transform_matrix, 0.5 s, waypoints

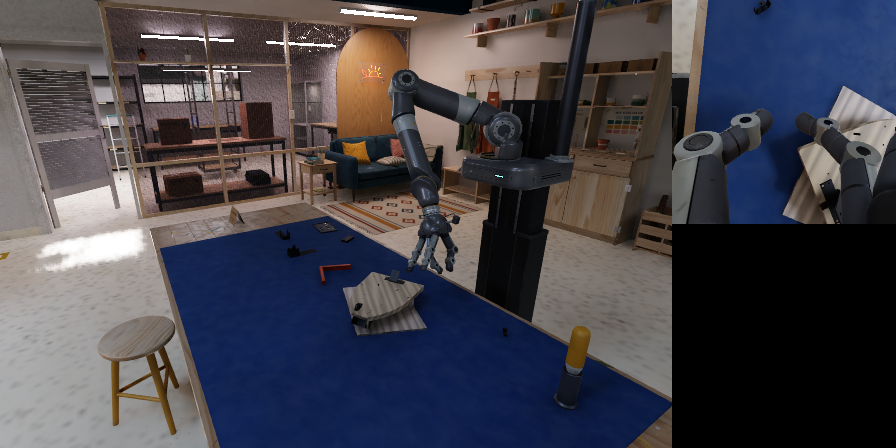R 410 103 145, 9 49 -87, 99 3 12, 24, tips 0 -24 176, 30 122 159, 0 23 178, -30 125 157. Base. Camera 1268 894 690, -46 -82 -33, -87 50 -2
matrix: -0.089 0.992 0.090 0.410 0.873 0.035 0.486 0.103 0.479 0.122 -0.869 0.145; gripper: 0.024; thumb: 0.000 -0.024 0.176; index: 0.030 0.122 0.159; middle: 0.000 0.023 0.178; ring: -0.030 0.125 0.157
base: 0.000 0.000 0.000

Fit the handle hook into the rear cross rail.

matrix: 0.311 0.928 -0.205 0.392 0.934 -0.259 0.247 0.174 0.176 -0.268 -0.947 0.128; thumb: 0.000 -0.025 0.176; index: 0.030 0.125 0.156; middle: 0.000 0.022 0.178
